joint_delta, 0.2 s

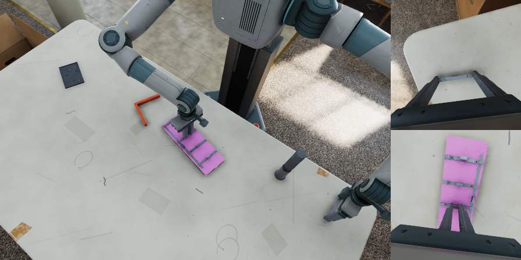R joints 71 13 -102 104 -112 80 17, 472 28 35, 0 0 -100, 98 -21 0, 17. L joints 86 90 -124 92 -92 52 -93, 366 693 19, 0 0 -100, 100 -9 0, 107. Torso joints 754. Base. Camera 888 349 1056, -39 -26 -88, -60 80 3

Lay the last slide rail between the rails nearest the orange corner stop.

R500500498503494500504515 L500500500500500500500489 B500500500
